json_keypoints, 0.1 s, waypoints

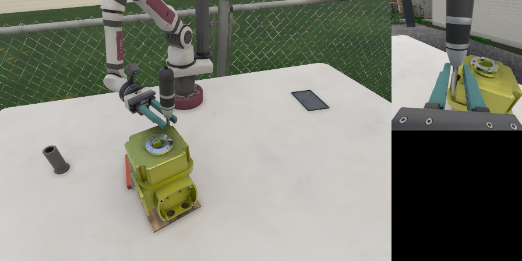R 409 -109 207, 83 54 -15, 55 -83 4, 24. Camera 866 -125 561, -74 15 -65, 22 97 -4
{"arm": {"points": [309.8, -173.8, 224.6, 396.9, -90.4, 206.1, 421.1, -126.8, 207.7]}}

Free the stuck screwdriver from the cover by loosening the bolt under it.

{"arm": {"points": [300.9, -157.8, 224.5, 400.0, -89.1, 206.2, 418.2, -128.7, 208.0]}}
